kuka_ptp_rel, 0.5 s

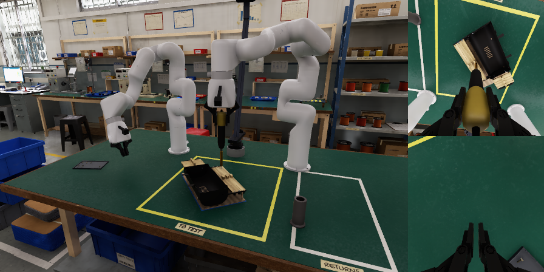R joints -20 -5 -24 150 32 48 -133, 343 -491 80, 18 41 -89, 90 -43 -1, 8. L joints 19 -8 19 112 3 75 -132, 401 49 304, 0 0 -100, 19 -98 0, 35. Camera 1280 342 530, -88 -37 -30, -38 92 -2

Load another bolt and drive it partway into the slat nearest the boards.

R: PTP_REL {A1 -2.08, A2 6.42, A3 3.78, A4 -5.86, A5 -24.35, A6 -11.63, A7 44.27}
R: GRIP(9.0)
L: PTP_REL {A1 -5.26, A2 -1.73, A3 -6.90, A4 4.74, A5 -0.68, A6 -2.75, A7 -4.73}
L: GRIP(0.0)
